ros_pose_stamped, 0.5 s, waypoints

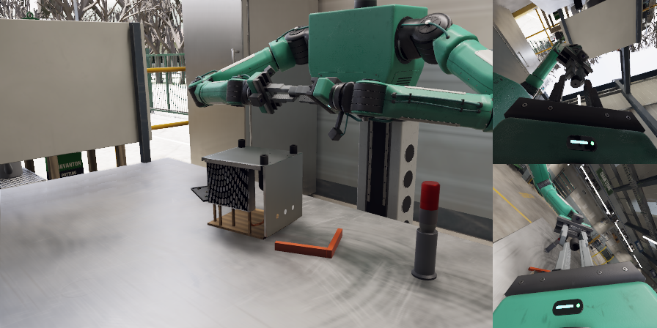R 475 59 339, 0 100 2, 50 -2 87, 18. L 473 90 338, 0 -100 0, 87 0 50, 37. Camera 1343 864 438, -64 -73 -24, -75 67 -3
right_pose: {position: {x: 0.4747, y: 0.0590, z: 0.3386}, orientation: {x: -0.181, y: -0.675, z: -0.692, w: 0.184}}
right_gripper: {position: 0.0182}
left_pose: {position: {x: 0.4733, y: 0.0900, z: 0.3376}, orientation: {x: 0.612, y: 0.352, z: -0.354, w: 0.612}}
left_gripper: {position: 0.0375}

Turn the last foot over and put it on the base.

right_pose: {position: {x: 0.4751, y: 0.0515, z: 0.3385}, orientation: {x: -0.181, y: -0.675, z: -0.692, w: 0.183}}
right_gripper: {position: 0.0000}
left_pose: {position: {x: 0.4735, y: 0.0966, z: 0.3376}, orientation: {x: 0.613, y: 0.353, z: -0.354, w: 0.612}}
